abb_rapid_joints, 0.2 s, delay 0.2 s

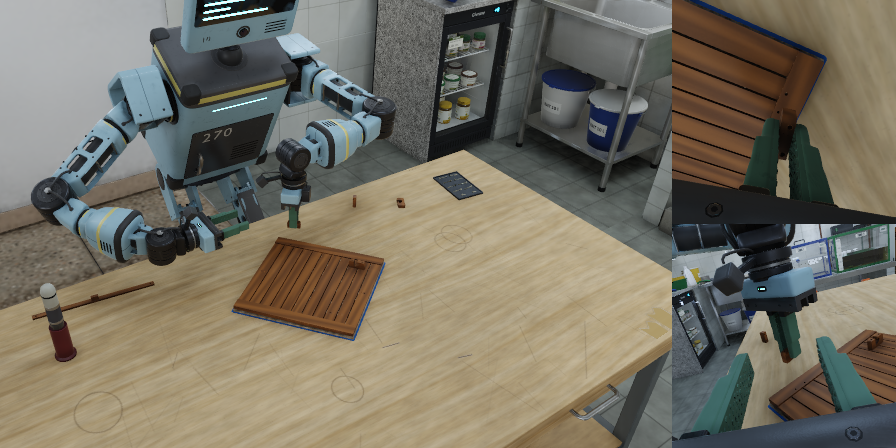R joints 63 62 -52 106 -22 53 -98, 444 -161 168, 0 100 0, 100 0 0, 52. L joints 113 16 -91 103 -96 89 -45, 437 8 97, 0 0 -100, -74 67 0, 10. Torso joints 380. Base. Camera 1732 -776 1143, -67 48 -57, 57 82 3
T_ROB_R: MoveAbsJ [63.3,61.6,-52.0,106.3,-21.6,52.5,-97.6], vmax, fine, tool0;
T_ROB_R: g_MoveTo 51.6;
T_ROB_L: MoveAbsJ [112.8,15.7,-91.1,103.2,-96.3,88.7,-44.8], vmax, fine, tool0;
T_ROB_L: g_MoveTo 10.0;
Set_torso [380.1];
Set_base [0.0,0.0,0.0];

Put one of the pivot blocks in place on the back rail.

T_ROB_R: MoveAbsJ [63.3,61.6,-52.0,106.3,-21.7,52.5,-97.5], vmax, fine, tool0;
T_ROB_L: MoveAbsJ [109.7,15.5,-93.9,101.7,-100.0,85.6,-54.4], vmax, fine, tool0;
T_ROB_L: g_MoveTo 0.0;
